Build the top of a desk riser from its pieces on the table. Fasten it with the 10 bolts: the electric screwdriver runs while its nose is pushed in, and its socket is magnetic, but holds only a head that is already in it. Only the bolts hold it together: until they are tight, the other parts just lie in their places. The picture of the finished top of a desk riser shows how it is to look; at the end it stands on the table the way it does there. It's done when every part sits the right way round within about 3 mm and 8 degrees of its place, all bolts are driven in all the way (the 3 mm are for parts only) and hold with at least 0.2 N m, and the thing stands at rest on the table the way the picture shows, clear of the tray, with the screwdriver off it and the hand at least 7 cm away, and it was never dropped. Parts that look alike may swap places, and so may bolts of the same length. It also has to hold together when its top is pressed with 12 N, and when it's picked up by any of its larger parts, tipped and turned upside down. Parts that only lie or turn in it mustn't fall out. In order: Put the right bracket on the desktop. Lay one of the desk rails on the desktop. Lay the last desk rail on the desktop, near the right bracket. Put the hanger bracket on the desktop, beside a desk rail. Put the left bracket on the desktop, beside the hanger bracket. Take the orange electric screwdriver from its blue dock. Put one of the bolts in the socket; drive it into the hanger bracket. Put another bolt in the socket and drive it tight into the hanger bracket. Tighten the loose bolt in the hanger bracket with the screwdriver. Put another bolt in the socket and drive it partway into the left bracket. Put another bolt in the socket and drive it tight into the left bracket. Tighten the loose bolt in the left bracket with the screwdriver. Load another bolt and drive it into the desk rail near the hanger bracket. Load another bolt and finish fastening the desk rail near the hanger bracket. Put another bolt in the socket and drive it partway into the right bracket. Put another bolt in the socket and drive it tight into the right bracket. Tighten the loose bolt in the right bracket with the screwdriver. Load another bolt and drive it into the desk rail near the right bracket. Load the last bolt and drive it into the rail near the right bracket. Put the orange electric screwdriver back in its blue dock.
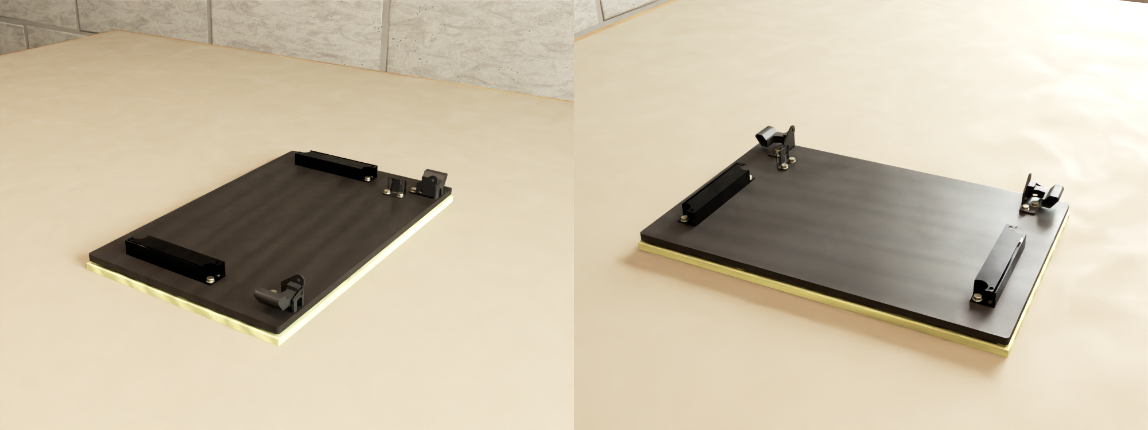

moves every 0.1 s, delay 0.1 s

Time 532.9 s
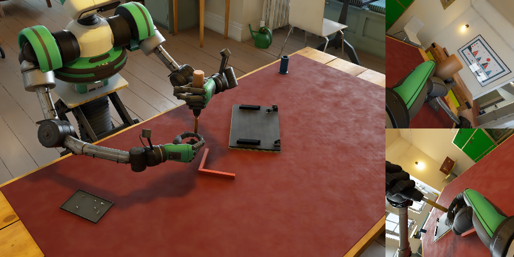C535 R507695523551495586586508450000t517538606i519551608m507543570r490541562l479540556e386700529 L492652519402494480480501598000t514453621i523456623m505454623r491466566l479464566e494693618

R499506501
R500504501i500498499
hold
hold
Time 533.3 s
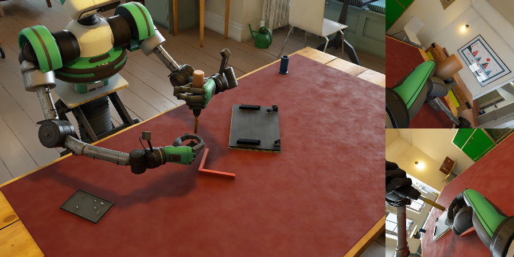C535 R507697523551495586586508450000t517539605i519551608m507543569r490541562l479540556e386700530 L492652519402494480480501598000t514453621i523456623m505454623r491466566l479464566e494693618

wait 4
R499500500
hold
hold
hold
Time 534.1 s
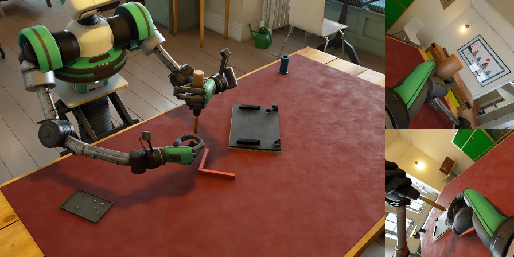C535 R507698523551495586586508450000t517539605i519550607m507543569r490541562l479540556e386700530 L492652519402494480480501598000t514453621i523456623m505454623r491466566l479464566e494693618

hold
hold
hold
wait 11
R496500495i500501500m500500501
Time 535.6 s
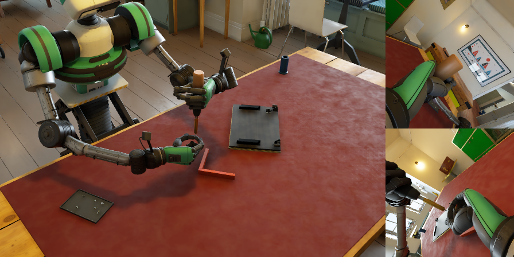C535 R507698523551495586586508450000t517539605i519550607m507543569r490541562l479540556e386700530 L492652519402494480480501598000t514453621i523456623m505454623r491466566l479464566e494693618

R491502488t500500501m499500505r500499504l500499503
R483504482497500502500t500504501e487495490
R475505479494501506500 L500499501
R468503481490502509500t500501499i500498499 L504500505500499499500
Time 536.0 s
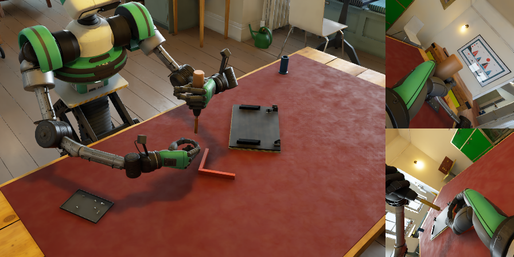C535 R502699517551498586586508449000t517540606i519552608m506543574r490540566l478539559e383700528 L492652519402494480480501598000t514453621i523456623m505454623r491466566l479464566e494693618

R464503487488503511500t501505496i501492496m500501498r500501498l501501499 L510502511500497499500
R463502491486504512500t502512492i503486492m500500497r500500497l501501498 L519505521500495499500
R464503492486503513500t503518488i504483488m500500497r500500497l501500497 L526509528500493499500
R465503492486503513500m500500497r500500497l500500497 L532510533500492499500
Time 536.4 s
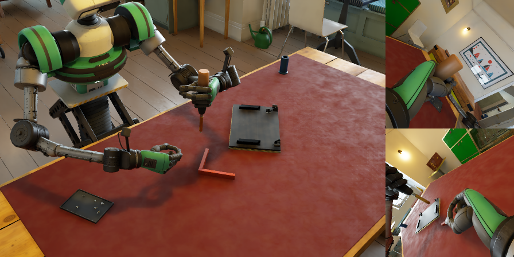C535 R488701511554522581581513443000t517541606i519550607m506543571r490540564l479540558e367695521 L498654525403494475475501597000t514453621i523456623m505454623r491466566l479464566e495695622

R465503491486503512500i503485488m500500497r500500497 L534510535500491499500i494514493
R464504491486503512500t503517489i503486489m500500497r500500497l500501498 L535510537500491499500
R464505492486503513500i503486490m500500497r500500497l501501498e467473491 L535511537500491499500
R465505492486503513500t503516490m500500497l500501498 L535511536500491499500i494515492
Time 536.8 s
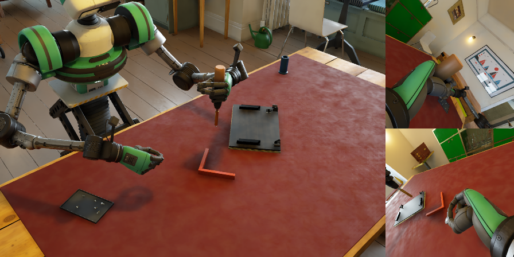C535 R473705507551547572576515436000t517541606i520550608m506543568r490540561l479540555e351687515 L512658539408494462462501592000t514453621i523456623m505454623r491466566l479464566e496699635

R465506491486503513500t503515490i503487490r500501498l500501498 L535511536500491499500
R466508492487503513500t503514491i503488491m500501498 L535511536501491499500e502502528
R466508492487503513500r500501499 L535510536501491499500
R466509492486503513500t503515490i503487490r499501499 L535510536500491499500
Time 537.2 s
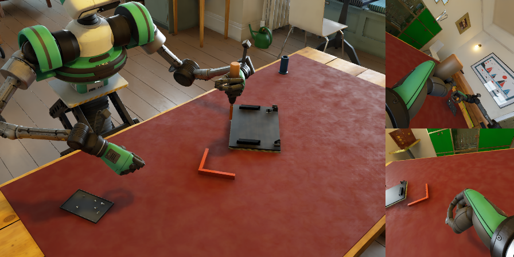C535 R458708503544569558569515429000t517541607i519550608m506544565r490541558l479541552e338676513 L527663553414495449449501586000t514453621i523456623m505454623r491466566l479464566e496701647

R465510492486503513500r499501499 L535510536500491499500
R465512493486503513500 L534511536500491499500
R465513493486503512500 L534510537501491499500
R466513493487503512500 L534510537501490499500
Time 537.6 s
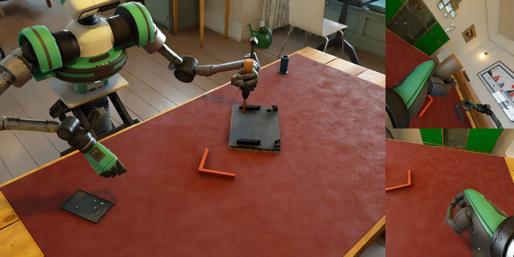C535 R444714499532586540563512423000t517541607i519550608m506544565r490542558l479541552e329669515 L542668568422495438438501578000t514453621i523456623m505454623r491466566l479464566e496701655

R466514492487503513500 L534510536500490499500
R467515492486503513500 L534510536500491499500
R466516493486503513500 L534510536501491499500
R466517494487504513500 L534509537501490499500
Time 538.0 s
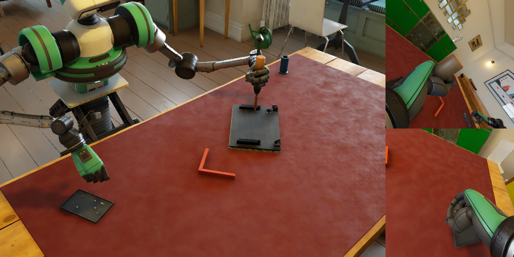C535 R429720495517596520558507419000t517541607i519550608m506544565r490542558l478541552e322663517 L557673583431496428428501569000t514453621i523456623m505454623r491466566l479464566e496700661

R467516494487504513500 L533509537501490499500i494514492e505491513
R473513495489503510500 L533509536501491499500
R481509496492502507500 L533509535501491499500
R489506498496501505500 L529510530500492499500
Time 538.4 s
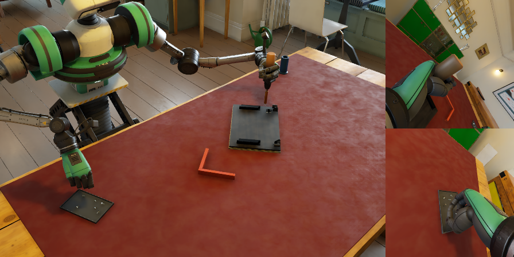C535 R416727492503600503553501415000t517541607i519550608m506544565r490542558l478541552e318660519 L572677598442497419419501558000t514453621i523457623m505454623r491466566l479464566e498696666

L523512523501493499500i494513493
L514516514
L505520507501498500500
L501518502
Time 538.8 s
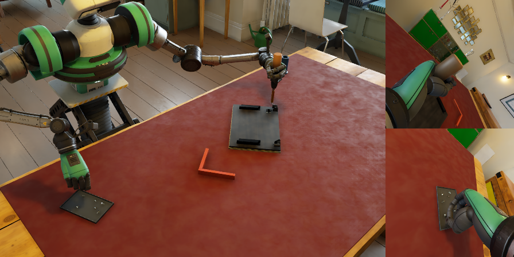C535 R414728491499600501552501415000t517541607i519550608m506544565r490542558l478541552e318660520 L581684607448497415414502552000t514453621i523456623m505454623r491466566l479464565e501693667

L500513500
L500506500
L499502500
hold
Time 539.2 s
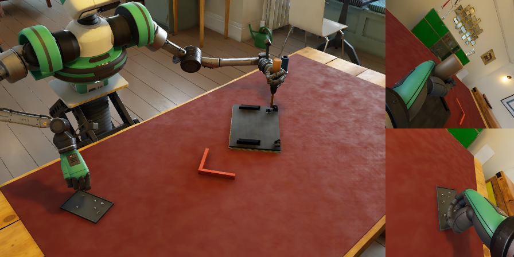C535 R414728491499600501552501415000t517541607i519550608m506544565r490542558l478541552e318660520 L581689607449497414414501551000t514453621i523456623m505454623r491466566l479464565e501694665

hold
hold
hold
hold
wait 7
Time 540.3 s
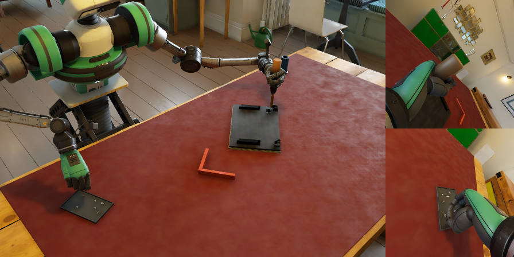C535 R414728491499600501552501415000t517541607i519550608m506544565r490542558l478541552e318660520 L581689607449497414414501551000t514453621i523456623m505454623r491466566l479464565e501694666

hold
hold
hold
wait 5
L500501501
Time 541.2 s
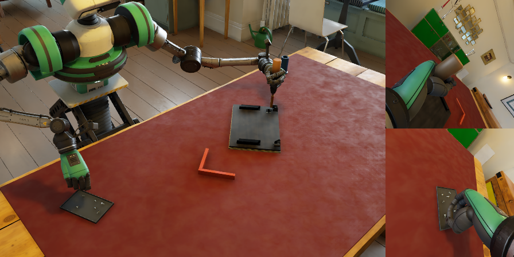C535 R414728491499600501552501415000t517541607i519550608m506544565r490542558l478541552e318660520 L581689607449497414414501551000t514453621i523456623m505454623r491466566l479464565e501694666

L501503501
L501503500
L501501499
L501501499
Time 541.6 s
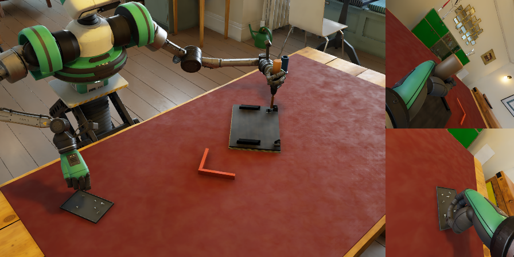C535 R414728491499600501552501415000t517541607i519550608m506544565r490542558l478541552e318660520 L581690607449497414414501551000t514453621i523456623m505454623r491466566l479464565e501693665

L501500499
L500500499
hold
hold
L500499500
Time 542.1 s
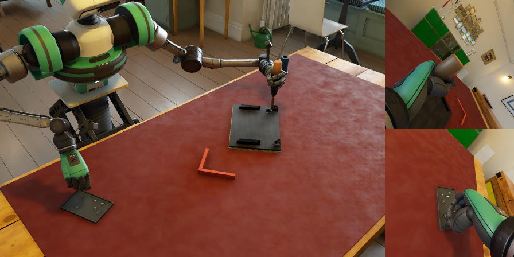C535 R414728491499600501552501415000t517541607i519550608m506544565r490542558l478541552e318660520 L582691607449497414414501551000t514453621i523456623m505454623r491466566l479464565e502693664

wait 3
L499499501
hold
L498499500
hold
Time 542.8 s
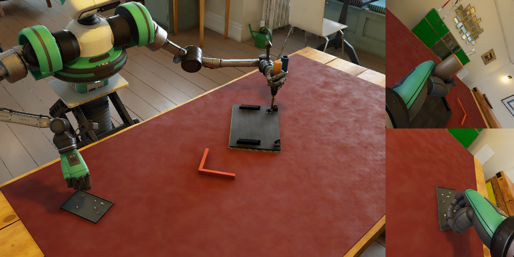C535 R414728491499600501552501415000t517541607i519550608m506544565r490542558l478541552e318660520 L582691607449497414414501551000t514453621i523456623m505454623r491466566l479464565e502693664

L499499499
hold
L500499499
L501499500
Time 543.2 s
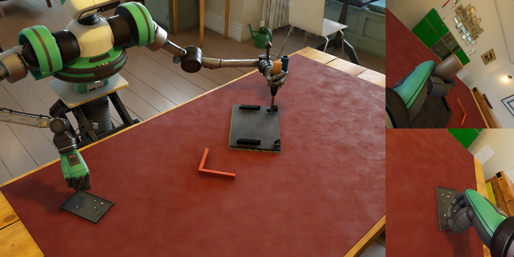C535 R414728491499600501552501415000t517541607i519550608m506544565r490542558l478541552e318660520 L581691607449497414414501551000t514453621i523456623m505454623r491466565l479464565e502693664

hold
hold
hold
L499500501
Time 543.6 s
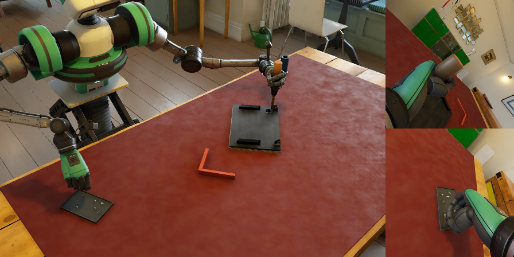C535 R414728491499600501552501415000t517541607i519550608m506544565r490542558l478541552e318660520 L582691607449497414414501551000t514453621i523456623m505454623r491466565l479464565e502693664

hold
hold
hold
hold
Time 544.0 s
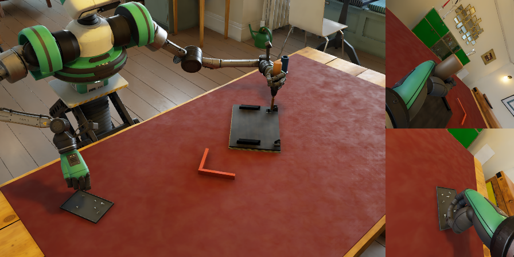C535 R414728491499600501552501415000t517541607i519550608m506544565r490542558l478541552e318660520 L582691607449497414414501551000t514453621i523456623m505454623r491466565l479464565e502693664

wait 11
L500499500i494514492
hold
L500500499i494514492
L499500499
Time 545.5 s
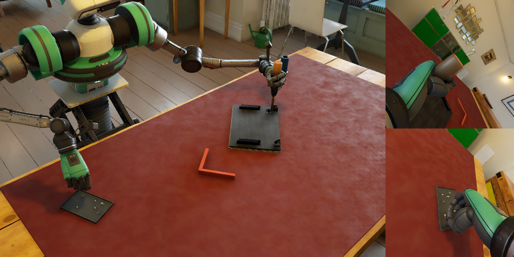C535 R414728491499600501552501415000t517541607i519550608m506544565r490542558l478541552e318660520 L582691607449497414414501551000t514453621i523456623m505454623r491466566l479464565e502693664

Lt503481490
L499499500
L500499499
hold
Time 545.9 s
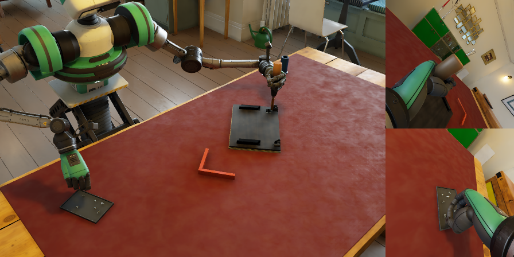C535 R414728491499600501552501415000t517541607i519550608m506544565r490542558l478541552e318660520 L582692606449497414414501551000t514453621i523457623m505454623r491466566l479464565e502693664

L500499500
L500500502
hold
Lt502481490
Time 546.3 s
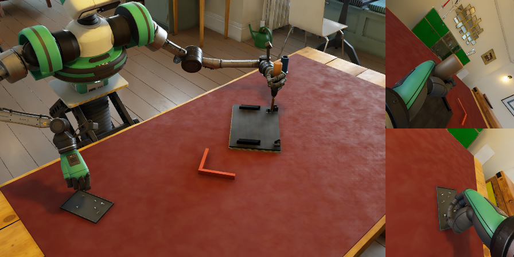C535 R414728491499600501552501415000t517541607i519550608m506544565r490542558l478541552e318660520 L582692607449497414414502551000t514453621i523457623m505454623r491466566l479464565e502693664

L499500501
L498500501
L498500500
L499500499
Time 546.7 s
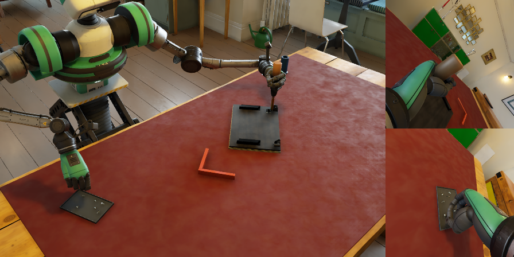C535 R414728491499600501552501415000t517541607i519550608m506544565r490542558l478541552e318660520 L581692607449497414414502551000t514453621i523457623m505454623r491466566l479464565e502693664

L500500498
hold
L501501500
L500502500
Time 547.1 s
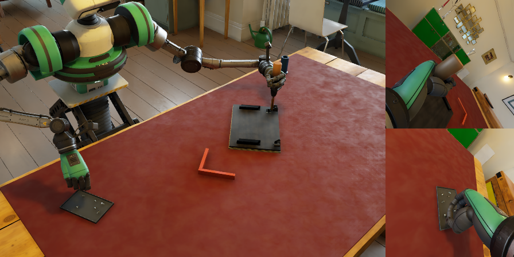C535 R414728491499600501552501415000t517541607i519550608m506544565r490542558l478541552e318660520 L581692606449498414414501551000t514453621i523457623m505454623r491466566l479464565e502693664

L500502500
L500504500
L500504500
hold
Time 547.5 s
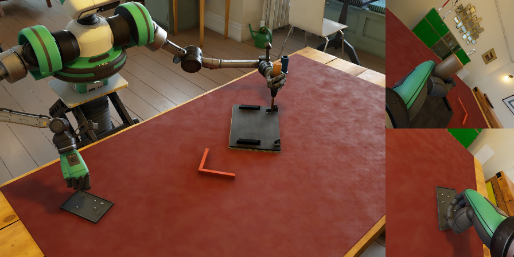C535 R414728491499600501552501415000t517541607i519550608m506544565r490542558l478541552e318660520 L581693606449498414414502551000t514453621i523457623m505454623r491466566l479464565e502693664

L500503500
hold
hold
L500503500
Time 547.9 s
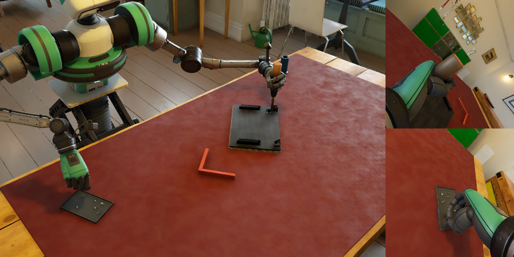C535 R414728491499600501552501415000t517541607i519550608m506544565r490542558l478541552e318660520 L581693606449498414414502551000t514453621i523457623m505454623r491466566l479464565e502693664

hold
hold
hold
L500503500
